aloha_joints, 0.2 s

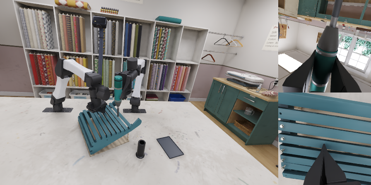R joints 53 28 75 76 81 97, 251 63 106, -11 11 -99, 70 71 0, 0. L joints 19 -22 116 9 80 -1, 423 143 297, 85 -48 -21, 49 87 -3, 37. Camera 990 135 556, -91 18 -37, 15 98 11
[0.334, -0.390, 2.027, 0.153, 1.394, -0.012, 0.50, 0.917, 0.483, 1.315, 1.325, 1.418, 1.696, 0.00]

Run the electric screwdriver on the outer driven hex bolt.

[0.334, -0.390, 2.027, 0.153, 1.394, -0.012, 0.36, 0.917, 0.483, 1.315, 1.326, 1.418, 1.696, 0.00]
